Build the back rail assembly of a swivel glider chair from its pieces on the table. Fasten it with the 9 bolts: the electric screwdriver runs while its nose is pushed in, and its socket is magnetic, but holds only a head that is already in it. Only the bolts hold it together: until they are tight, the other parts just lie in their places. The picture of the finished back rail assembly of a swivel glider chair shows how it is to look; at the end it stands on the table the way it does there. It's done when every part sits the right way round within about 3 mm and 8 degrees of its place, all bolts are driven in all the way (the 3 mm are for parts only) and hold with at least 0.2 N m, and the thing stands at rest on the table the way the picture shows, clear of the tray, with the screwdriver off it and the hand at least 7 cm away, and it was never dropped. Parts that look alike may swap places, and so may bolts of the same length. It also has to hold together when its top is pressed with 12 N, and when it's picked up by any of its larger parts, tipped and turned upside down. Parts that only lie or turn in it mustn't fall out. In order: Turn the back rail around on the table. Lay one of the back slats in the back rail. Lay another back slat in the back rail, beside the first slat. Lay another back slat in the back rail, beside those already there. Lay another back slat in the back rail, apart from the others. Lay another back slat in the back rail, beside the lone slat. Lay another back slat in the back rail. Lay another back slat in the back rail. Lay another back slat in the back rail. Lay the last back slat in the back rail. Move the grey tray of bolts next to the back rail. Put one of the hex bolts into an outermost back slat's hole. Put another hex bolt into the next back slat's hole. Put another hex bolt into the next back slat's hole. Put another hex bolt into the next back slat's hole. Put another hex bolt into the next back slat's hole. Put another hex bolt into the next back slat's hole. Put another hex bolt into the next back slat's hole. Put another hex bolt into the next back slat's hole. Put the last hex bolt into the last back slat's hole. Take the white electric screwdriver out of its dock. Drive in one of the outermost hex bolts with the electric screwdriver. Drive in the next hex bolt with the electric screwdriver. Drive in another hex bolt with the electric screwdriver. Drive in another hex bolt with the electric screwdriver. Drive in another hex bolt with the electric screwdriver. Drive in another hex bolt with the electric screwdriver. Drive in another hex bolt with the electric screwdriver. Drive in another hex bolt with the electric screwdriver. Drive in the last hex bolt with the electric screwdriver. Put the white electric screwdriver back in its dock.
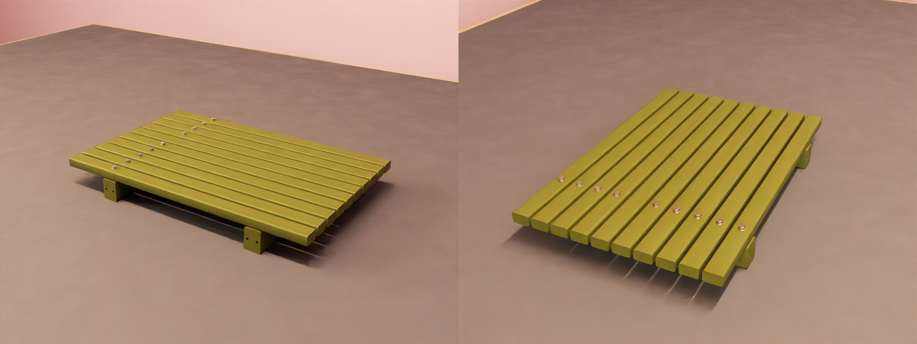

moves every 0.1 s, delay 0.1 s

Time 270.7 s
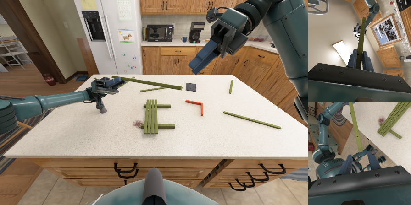C539 R528528322438577485551554566045e603538294 L467545349583449478551554567017e395545292 E500539

hold
hold
L500500500
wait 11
R498503500500500500497
R495507499500500500507
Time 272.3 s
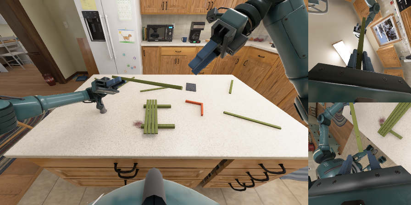C539 R528528322437576485551555566045e604538294 L467545349583449478551554566017e394545292 E500539

R489514497500500500490
R483520496500499500494
R481522495
R484520496
R488515497
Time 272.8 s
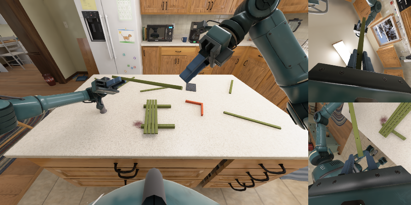C539 R521536320437576485550555567035e602543294 L467545349583449478551554566017e394545292 E500539

R492510498
R495506499
hold
hold
R500500500500500500481
